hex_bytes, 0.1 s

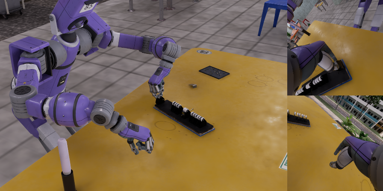R -28 804 1065, 12 99 8, 99 -11 -6, 17, tips 15 24 125, 15 70 125, 6 43 74, -10 40 66. L 44 840 1548, 13 99 -1, 78 -10 62, 5, tips 14 -33 124, 15 -61 125, 7 -45 63, -10 -44 55. Base. Camera 905, -2 48 88, 100 3 0

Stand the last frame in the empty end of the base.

800800800800800800D3A8008008008008008008008008008008008008037FD809800800800FFF8047F4809800800800800800800800800800800800800
